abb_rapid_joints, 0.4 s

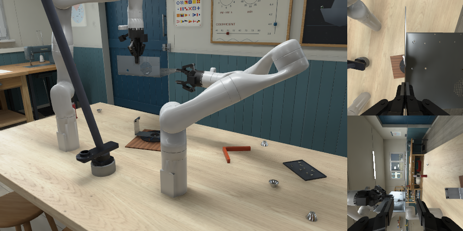R joints -51 65 -72 116 -51 41 42, 443 -80 339, 0 100 0, 1 0 -100, 45. L joints 52 7 18 78 -2 95 -136, 353 110 422, 0 1 -100, 98 21 0, 0. Camera -679 -907 599, 75 58 -31, 61 -79 -2
T_ROB_R: MoveAbsJ [-50.9,64.5,-71.8,115.9,-51.0,41.4,42.1], vmax, fine, tool0;
T_ROB_R: g_MoveTo 45.5;
T_ROB_L: MoveAbsJ [51.8,7.2,17.9,78.1,-2.1,95.2,-136.3], vmax, fine, tool0;
T_ROB_L: g_MoveTo 0.5;

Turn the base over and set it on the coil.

T_ROB_R: MoveAbsJ [-48.9,65.2,-72.6,116.5,-52.9,38.6,43.2], vmax, fine, tool0;
T_ROB_R: g_MoveTo 45.0;
T_ROB_L: MoveAbsJ [52.5,6.7,17.6,78.3,-1.0,94.6,-137.3], vmax, fine, tool0;
